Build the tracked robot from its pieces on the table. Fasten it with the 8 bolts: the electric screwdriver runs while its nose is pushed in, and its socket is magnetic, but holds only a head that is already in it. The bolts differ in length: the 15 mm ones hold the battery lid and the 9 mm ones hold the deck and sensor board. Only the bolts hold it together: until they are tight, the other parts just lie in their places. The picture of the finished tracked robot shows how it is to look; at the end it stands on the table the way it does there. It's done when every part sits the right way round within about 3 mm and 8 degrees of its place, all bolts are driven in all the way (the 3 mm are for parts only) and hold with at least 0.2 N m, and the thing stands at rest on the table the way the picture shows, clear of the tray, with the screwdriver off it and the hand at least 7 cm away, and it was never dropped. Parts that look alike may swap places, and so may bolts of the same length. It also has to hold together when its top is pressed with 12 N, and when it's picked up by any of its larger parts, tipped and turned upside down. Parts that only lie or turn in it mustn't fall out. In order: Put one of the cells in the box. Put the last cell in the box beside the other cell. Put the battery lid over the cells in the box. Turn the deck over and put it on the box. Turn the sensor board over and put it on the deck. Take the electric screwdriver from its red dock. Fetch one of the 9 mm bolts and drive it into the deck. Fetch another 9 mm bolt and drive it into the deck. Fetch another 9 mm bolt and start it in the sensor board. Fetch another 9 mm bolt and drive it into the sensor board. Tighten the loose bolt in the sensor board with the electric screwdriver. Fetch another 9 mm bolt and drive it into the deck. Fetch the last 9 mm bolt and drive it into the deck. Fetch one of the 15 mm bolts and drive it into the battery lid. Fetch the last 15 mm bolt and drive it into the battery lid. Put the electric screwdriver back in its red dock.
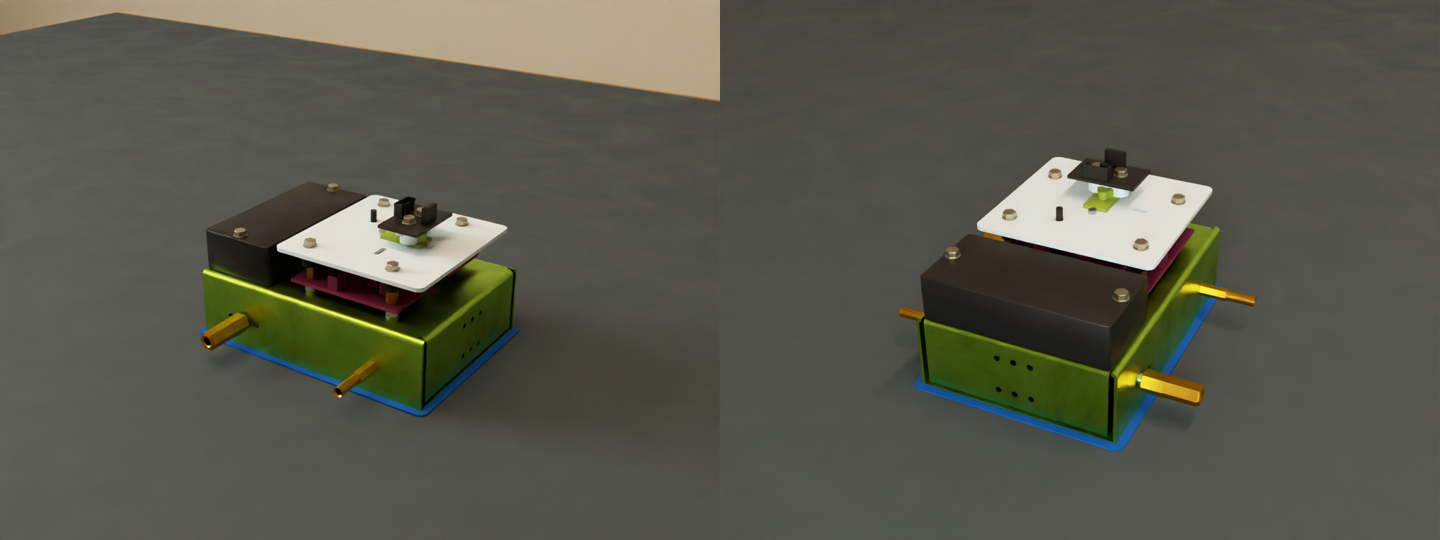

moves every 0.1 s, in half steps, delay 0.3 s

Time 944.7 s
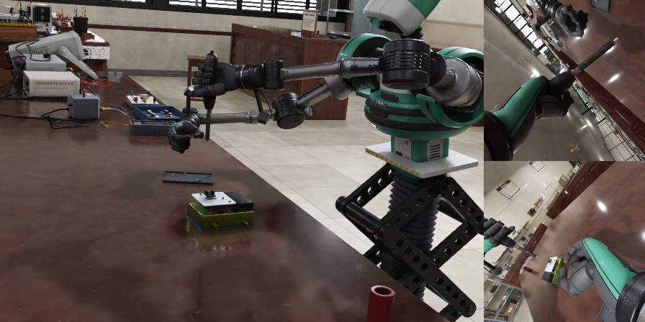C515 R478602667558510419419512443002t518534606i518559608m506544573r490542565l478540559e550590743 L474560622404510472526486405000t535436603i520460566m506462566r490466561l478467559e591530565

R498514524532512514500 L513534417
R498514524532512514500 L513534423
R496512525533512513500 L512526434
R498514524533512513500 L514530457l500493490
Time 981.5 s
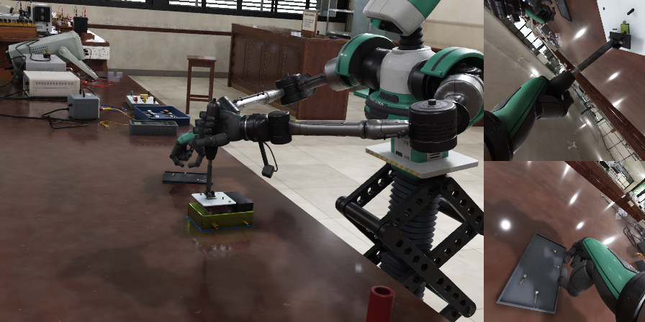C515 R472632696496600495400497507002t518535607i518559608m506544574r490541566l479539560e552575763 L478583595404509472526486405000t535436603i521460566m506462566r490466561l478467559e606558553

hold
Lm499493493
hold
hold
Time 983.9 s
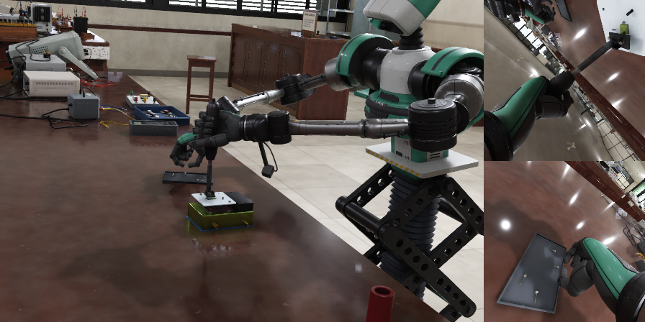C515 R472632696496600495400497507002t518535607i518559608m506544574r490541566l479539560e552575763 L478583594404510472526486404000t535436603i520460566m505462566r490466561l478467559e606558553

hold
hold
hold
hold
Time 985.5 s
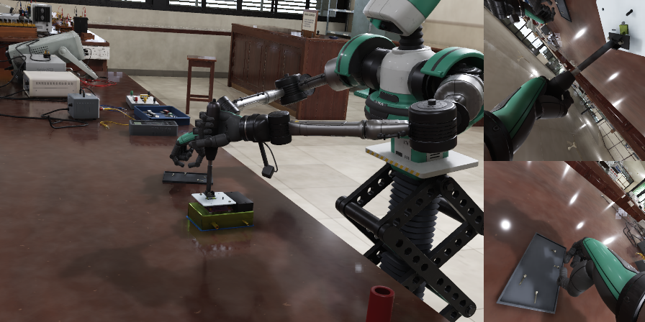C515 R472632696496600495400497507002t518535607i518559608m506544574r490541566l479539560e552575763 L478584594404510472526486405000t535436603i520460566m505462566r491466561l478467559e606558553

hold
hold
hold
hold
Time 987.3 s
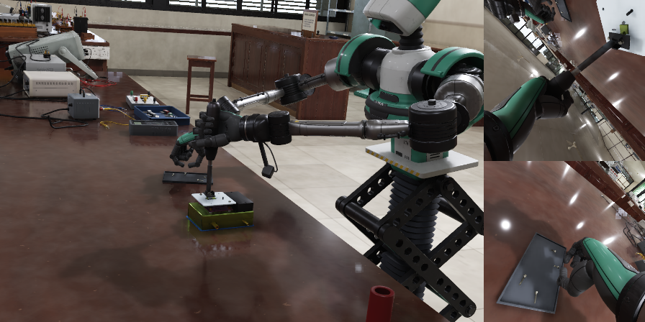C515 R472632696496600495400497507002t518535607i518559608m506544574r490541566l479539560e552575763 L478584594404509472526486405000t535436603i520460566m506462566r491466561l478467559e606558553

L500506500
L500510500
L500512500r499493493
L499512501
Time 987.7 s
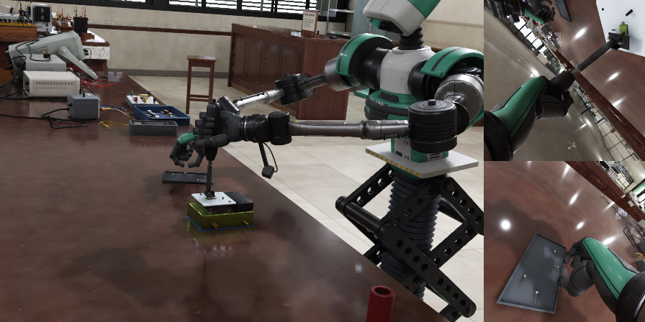C515 R472632696496600495400497507002t518535607i518559608m506544574r490541566l479539560e552575763 L478584594404510472526486405000t535436603i520460566m506462566r491466561l478467559e606559553

hold
L500508500
L500508500
L500510500
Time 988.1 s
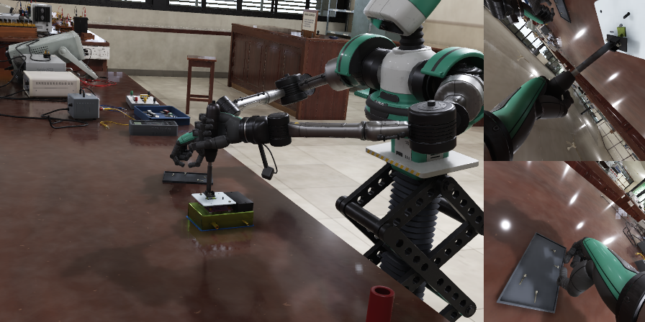C515 R472632696496600495400497507002t518535607i518559608m506544574r490541566l479539560e552575763 L478585594404510472526486404000t535436603i520461566m505462566r490466561l478467559e606559553

hold
hold
hold
L500510500
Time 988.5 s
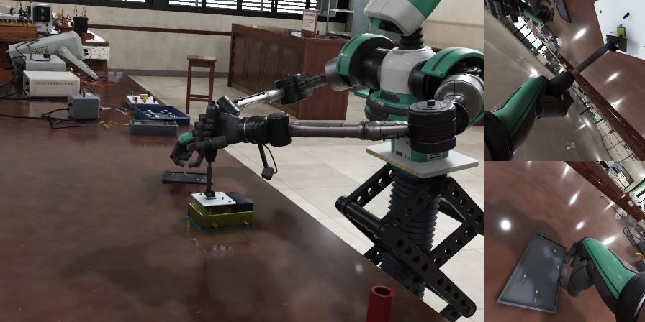C515 R472632696496600495400497507002t518535607i518559608m506544574r490541566l479539560e552575763 L478585594404510472526486404000t535436603i520460566m505462566r490466561l478467559e606559553

hold
hold
hold
hold
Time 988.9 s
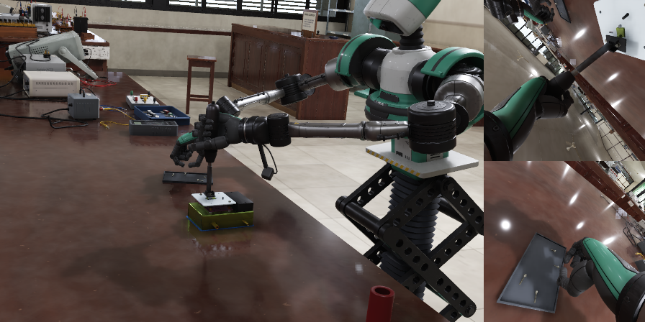C515 R472632696496600495400497507002t518535607i518559608m506544574r490541566l479539560e552575763 L478585594404511472526486404000t535436603i520460566m505462566r490466561l478467559e606559553

L499510501
hold
hold
hold
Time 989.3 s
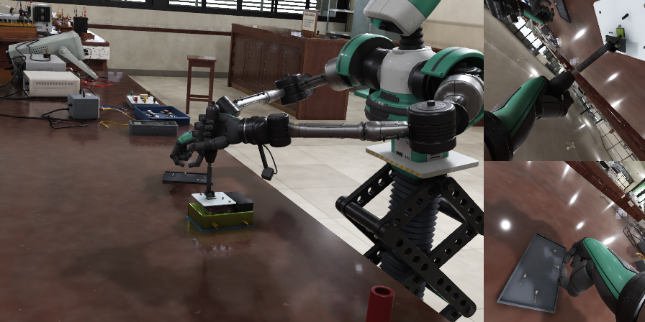C515 R472632696496600495400497507002t518535607i518559608m506544574r490541566l479539560e552575763 L478585594405511472526486404000t535436603i520460566m505462566r490466561l478467559e606559553

Lr499492494
L501510501
hold
Lm500493493
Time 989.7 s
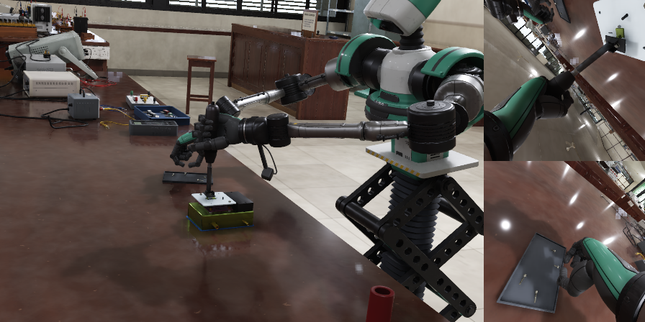C515 R472632696496600495400497507002t518535607i518559608m506544574r490541566l479539560e552575763 L478586594405511472526486404000t535436603i520460566m505462566r490466561l478467559e605559553

hold
hold
hold
Lr500493493
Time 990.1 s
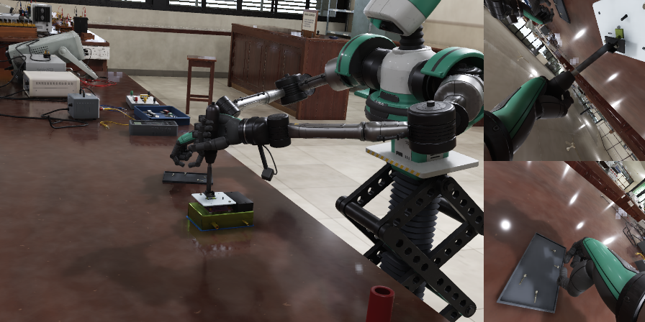C515 R472632696496600495400497507002t518535607i518559608m506544574r490541566l479539560e552575763 L478586594405511472526486404000t535436603i520460566m505462566r490465562l478467559e606559553

L500510500
hold
hold
hold
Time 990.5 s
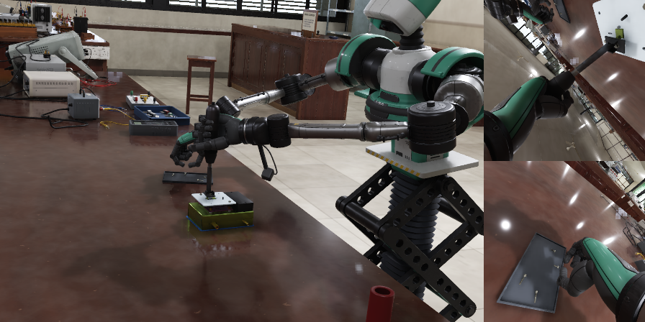C515 R472632696496600495400497507002t518535607i518559608m506544574r490541566l479539560e552575763 L478586594405511472526486405000t535436603i520461566m505462566r491466562l478467559e606559553

hold
L499510501
Li501494493r499493493
Ll500494490
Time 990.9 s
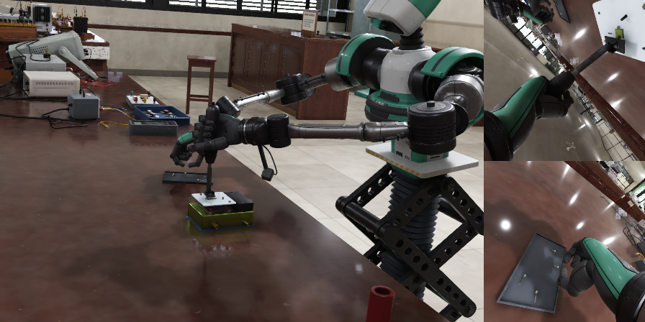C515 R472632696496600495400497507002t518535607i518559608m506544574r490541566l479539560e552575763 L478586594404511472526486404000t535436603i520461566m506462566r491466561l478467559e606560553

hold
hold
hold
hold
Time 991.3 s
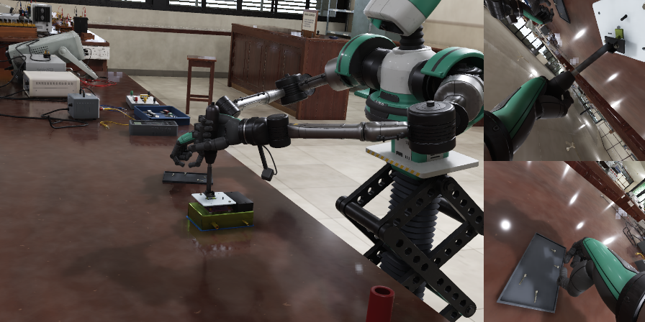C515 R472632696496600495400496507002t518535607i518559608m506544574r490541566l479539560e552575763 L478586594405511472526486404000t535436603i520461566m506462566r491466561l478467559e606559553

hold
Ll501493490
hold
hold
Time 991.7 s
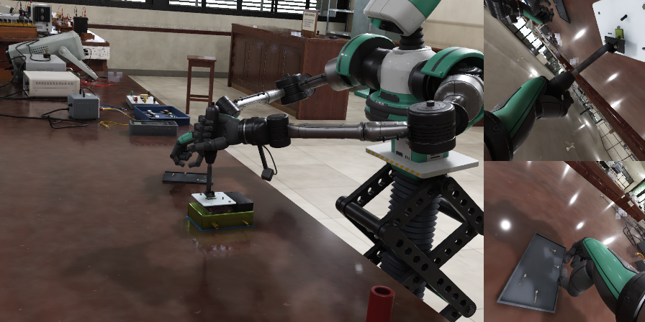C515 R472632696496600495400497507002t518535607i518559608m506544574r490541566l479539560e552575763 L478586594405511472526486404000t535436603i520461566m506462566r491466561l478468558e606559553

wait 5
Lm500492494
hold
hold
hold
hold
Li500493493l500493491
hold
hold
hold
hold
Lm499493493
hold
hold
hold
Lm500493493
hold
hold
hold
Ll501493490
L501508501
L501504501
L503496503
L503490503l499491490
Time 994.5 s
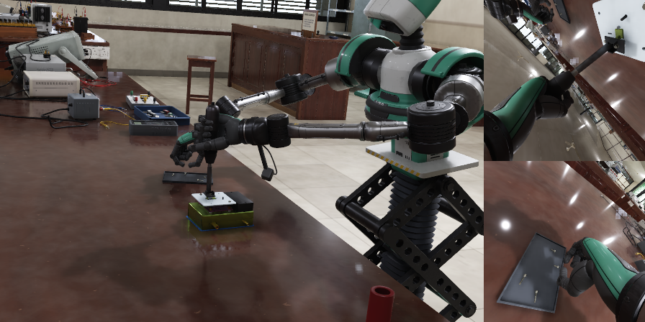C515 R472632696496600495400497507002t518535607i518559608m506544574r490541566l479539560e552575763 L478586594405511472526486404000t535436603i520460566m505462566r490466561l478467559e606559553

L503484503i501494493m501493493
L503476500
L503474500
L503488500
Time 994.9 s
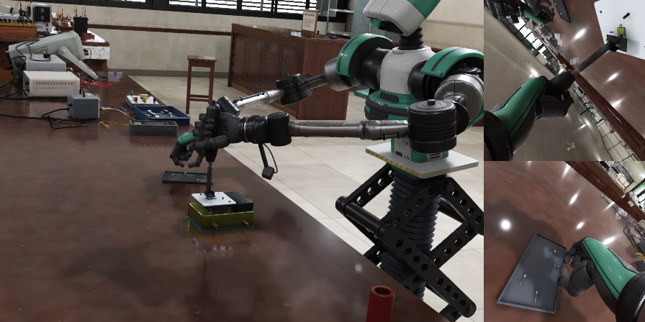C515 R472632696496600495400497507002t518535607i518559608m506544574r490541566l479539560e552575763 L478584595404510472526486405000t535436603i520460566m505462566r490466561l478467558e606558553

hold
hold
Lm499493493
hold
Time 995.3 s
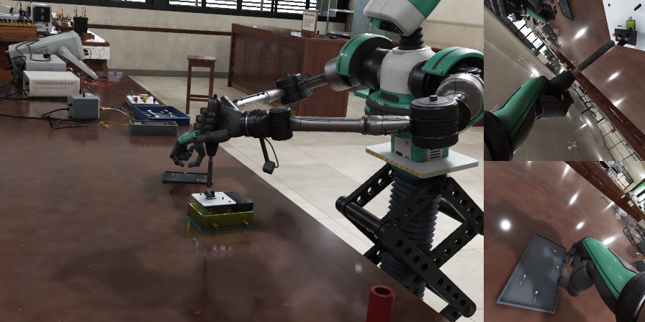C515 R472632696496600495400497507002t518535607i518559608m506544574r490541566l479539560e552575763 L478581595404509472526486405000t535436603i520460566m506462566r491466561l478467558e606556552

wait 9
Ll500491489
hold
hold
hold
hold
Lm500493493l500492490
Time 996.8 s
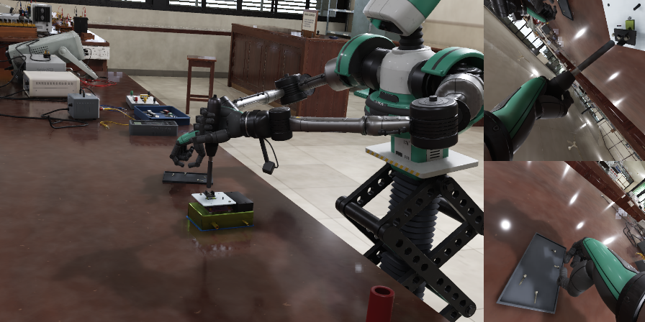C515 R472632696496600495400497507002t518535607i518559608m506544574r490541566l479539560e552575763 L478581595404509472526486405000t535436603i520460566m505462566r491466561l478467558e606557552

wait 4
Li500494493
hold
Ll499492490
L501488501
L503476500
L503468500
L501472501
L500480503l500492490
hold
hold
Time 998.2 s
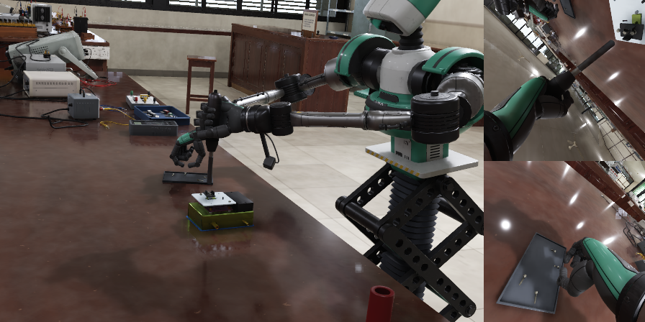C515 R472632696496600495400497507002t518535607i518559608m506544574r490541566l479539560e552575763 L478577594404509472526486405000t535436603i520460566m505462566r491466561l478467558e606553552

hold
hold
hold
hold
hold
Li501494492
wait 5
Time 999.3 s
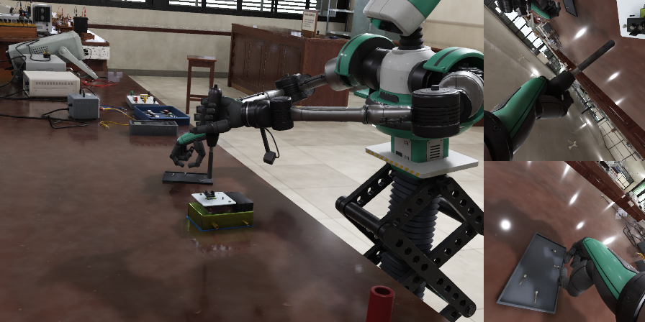C515 R472632696496600495400497507002t518535607i518559608m506544574r490541566l479539560e552575763 L478575595404509472526486405000t535436603i520461566m505462566r491466561l478467558e606551552

hold
hold
Li500494493
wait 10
Ll500491489
hold
hold
hold
Ll501491489
Ll500492490
hold
Ll500493490
hold
hold
hold
hold
hold
R500502497
R500504494500498500500
R502506493
R502508493500498500500
R500510492500498500500
R499510493
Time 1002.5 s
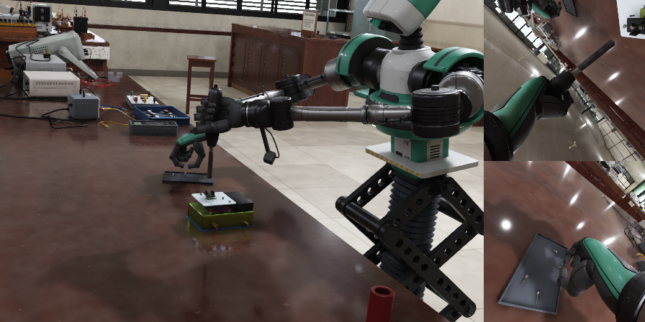C515 R472633695496600495400497507002t518535607i518559608m506544574r490541566l479539560e552576762 L478575595404509472526486405000t535436603i520461566m505462566r491466561l478467558e606551552

R500508497
R501508499
R501510499
R501510499
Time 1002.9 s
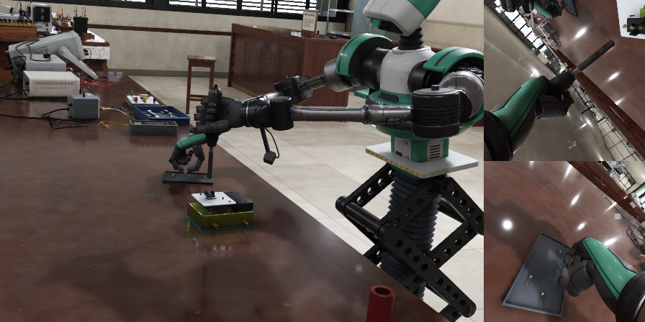C515 R472635693497600495400497506002t518535607i518559608m506544574r490541566l479539560e552577761 L478575595404509472526486405000t535436603i520461566m505462566r491466561l478467558e606551552

R501510501
R501512501 Li501494493
R500512500
R500498500
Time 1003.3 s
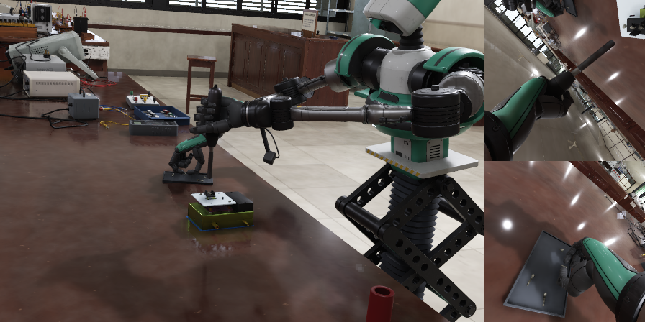C515 R472637693497600495400497506002t518535607i518559608m506544574r490541566l479539560e552578761 L478575595404509472526486405000t535436603i520461566m505462566r491466561l478467558e606551552

Rt500500501
hold
hold
hold
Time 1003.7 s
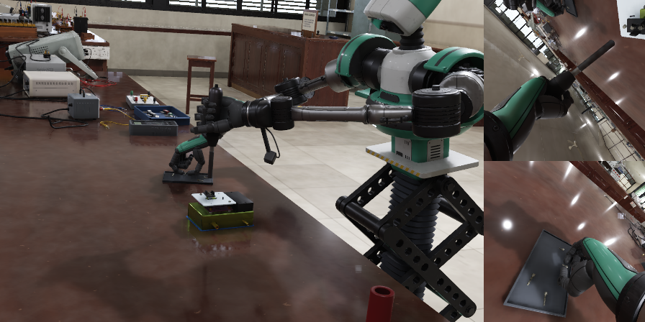C515 R472638693497600495400497506002t518535606i518559608m506544574r490541566l479539560e552578761 L478575595404509472526486405000t535436603i521461566m505462566r491466561l478467558e606551552

Ll500493491
Rt500501500i500499500
R501500501t500501499
Rt500503499i500497499m500500497r500500498l500500498
Rr500500497l500500497 Li500494493
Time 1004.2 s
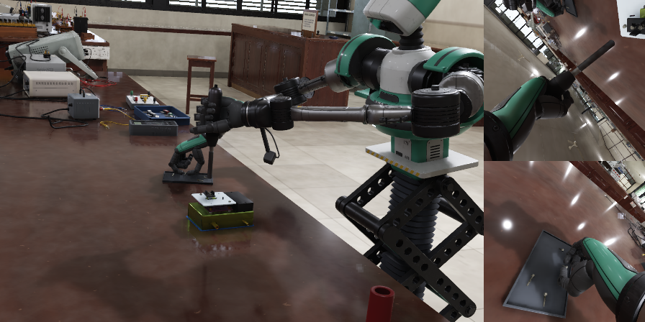C515 R472638693497600495400497506001t518535606i518559608m506543574r490541566l479539560e552578761 L478575595404509472526486405000t535436603i521461566m505462566r491466561l478467558e606551552

R500502500m500500497
Rm500500497r500500497l501500497
R501498501t500501500i500499500m500500497r500500497
Rm500500497l500501498
Rt500501500i500498500r500501498
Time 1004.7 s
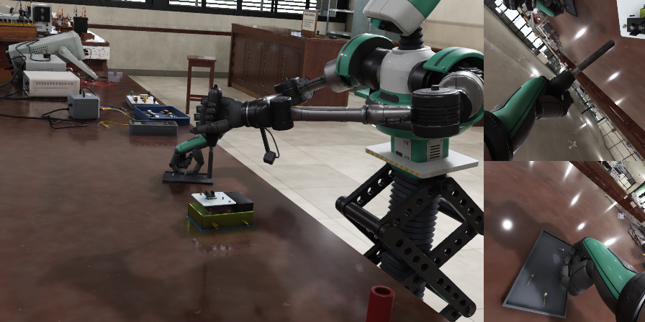C515 R472638693496600495400497506000t517538605i519557607m506543571r490541563l479539557e552578761 L478575595404509472526486405000t535436603i520460566m505462566r491466561l478467559e606551552

Rm500501498l500501499
Rt500502500l500501499
Rt500498501i500502501m500500505r500500504l500500503
Rm500500505
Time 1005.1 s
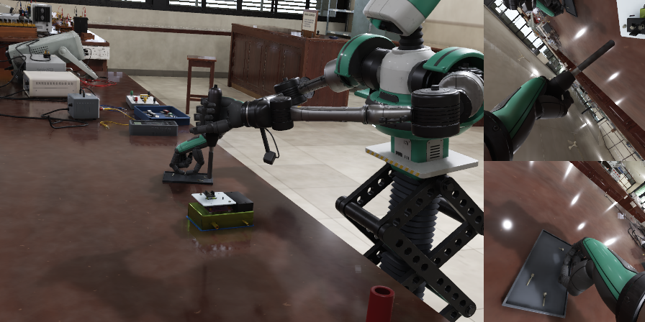C515 R472638694497600495400497506000t518539605i519555607m506544567r490541560l479540555e552578761 L478575595404509472526486405000t535436603i520460566m505462566r491466561l478467559e606551552

R500500500
R500502500i499502501m500500502r500500502l500500502
Rt500499501m500500502r500500502
Rt500499501m500500502
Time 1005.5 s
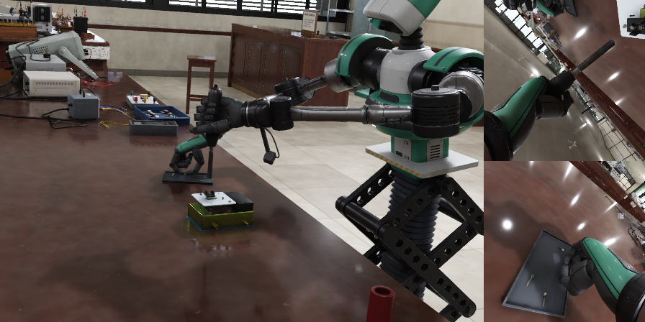C515 R472638694496600495400497506000t518538606i519556607m506544571r490541563l479540557e552578761 L478575595404509472526486405000t535436603i520460566m505462566r491466561l478467559e606551552

Rm500500502r500499501l500500501
Rt500503500i500496500r500499501l501499501
Rt500504500
Ri501495500
Rt500503500i500496500
Rt500499500i500499500
R501504501t500502498i500498498m500500498r500500498l500500498
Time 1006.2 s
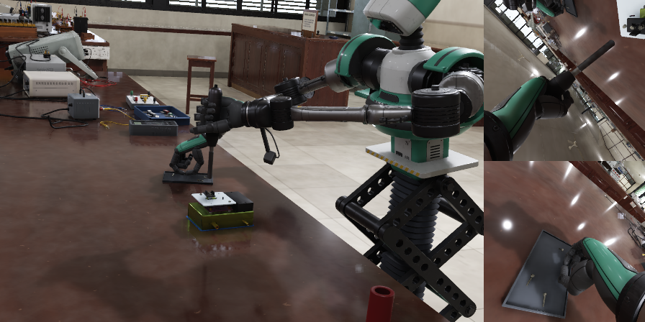C515 R471638693496600495400497506000t517539606i519555608m507544574r490540566l479539559e552578761 L478575595404509472526486405000t535436603i520460566m505462566r491466561l478467559e606551552

Rm500500497r500500497l500500497
Rt501503499i501497499m500500497
Rm500500497r500500497l500500497
Rm500500497r500500497
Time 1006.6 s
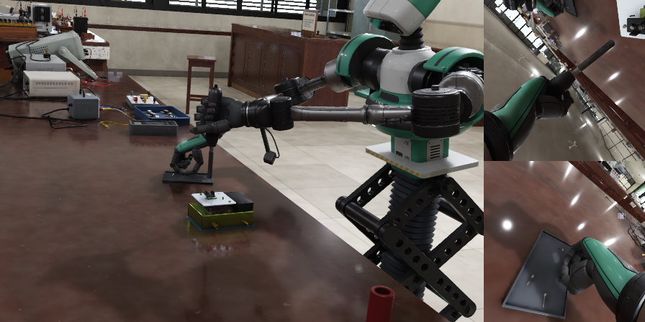C515 R471638693496600495400497506000t517540606i519553608m507544573r490540566l479539559e552578761 L478575595404509472526486405000t535436603i520460566m505462566r491466561l478467559e606551552

Rm500500497l500501498
Rm500500497r500501498
R501498499l500501499
R501494499r500501499
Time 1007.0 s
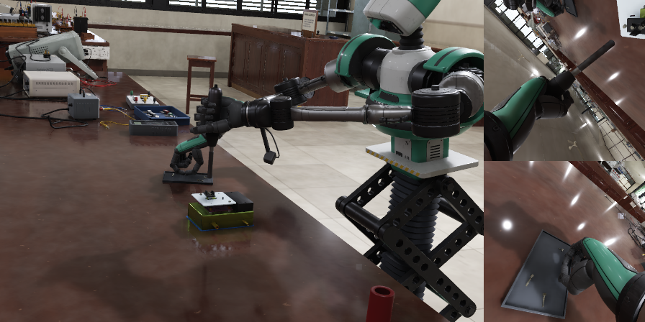C515 R471638694496600495400496506000t518540606i520553608m507544569r490540562l479539555e552578761 L478575595404509472526486405000t535436603i520460566m505462566r491466561l478467559e606551552

R500488500
R500482500
R501480501m500500501
R501482501
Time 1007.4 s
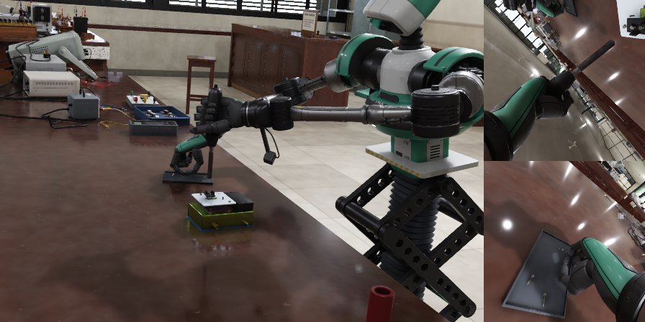C515 R471637693497600495400497506000t518540606i520553608m507544567r490541560l479540554e552578761 L478575595404509472526486405000t535436603i520460566m505462566r491466561l478467559e606551552

R500488503
hold
hold
hold
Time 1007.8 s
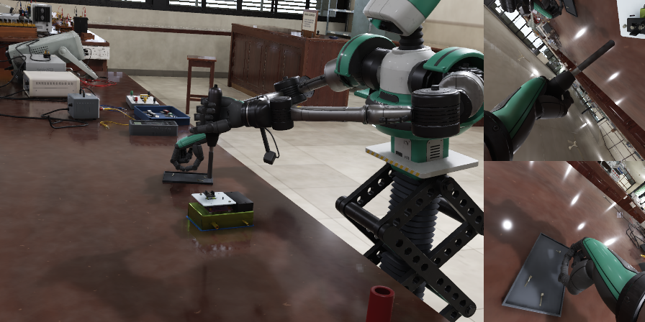C515 R472634694496600495400497506000t518540606i520553608m507544567r490541560l479540554e552577761 L478575595404509472526486405000t535436603i520460566m505462566r491466561l478467559e606551552

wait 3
Ll499493490
hold
hold
Ll500493490
hold
hold
Lm499492494
hold
hold
Rt500502499 Ll501493490
hold
Lm500493493
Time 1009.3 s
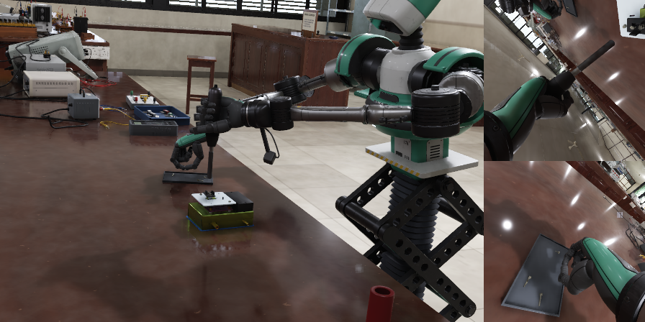C515 R471633694496600495400497506000t518540606i520553608m507544567r490541560l479540554e552577761 L478575595404509472526486405000t535436603i520460566m505462566r491466561l478467558e606551552

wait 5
Li501494493l500493490
hold
Lm500493493
R500492500i500498498l500500501
R501476501i500498499r500500501
R501464501m500500501
R503462500t500501499
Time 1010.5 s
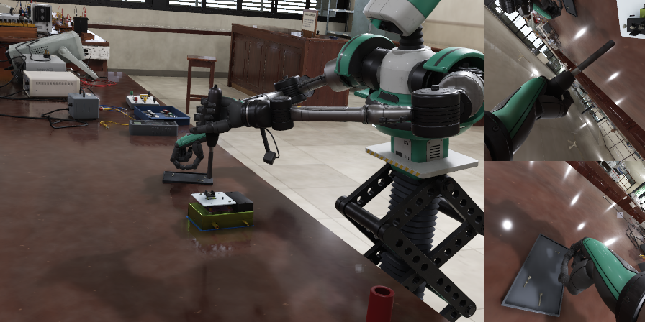C515 R471633694497600495400497506000t518540606i520553608m507544567r490541560l479540554e552577762 L478575595404509472526486405000t535436603i521460566m505462566r491466561l478467558e606551552

R501470501r500500501
R501482501m500500501l501500501
Ri500499499
R500498500 Ll500493491
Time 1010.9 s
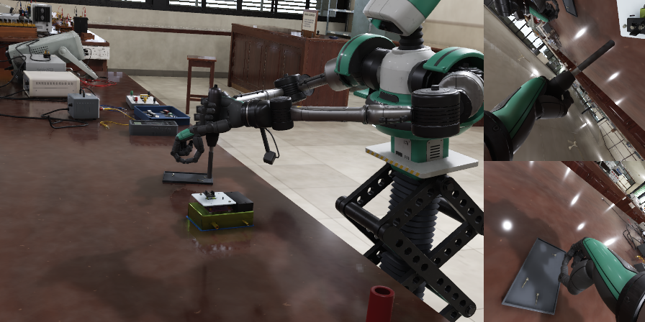C515 R471627694496600495400497506000t518540606i519553608m507544568r490541561l478540555e551575762 L478575595404509472526486405000t535436603i521460566m505462566r491466561l478467558e606551552

hold
Rm500500501 Li500494493
hold
hold
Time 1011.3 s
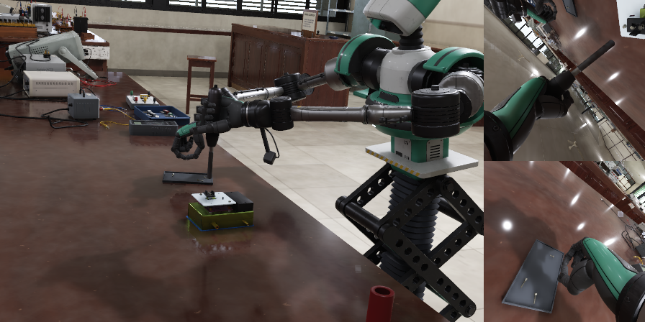C515 R472625694497600495400497506000t518540606i519553608m507544569r490541561l479540556e551574763 L478575595404509472526486405000t535436603i521460566m505462566r491466561l478467558e606551552

hold
hold
hold
hold
hold
Rr500500501
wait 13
Lr499493493
hold
hold
hold
hold
hold
R511498498501496504500 L504496510501504499500
R528494495505488509500 L506494524501510499500
R543492493509482513500 L508488544500520500500
R553492492511480517500 L512482563499528499500
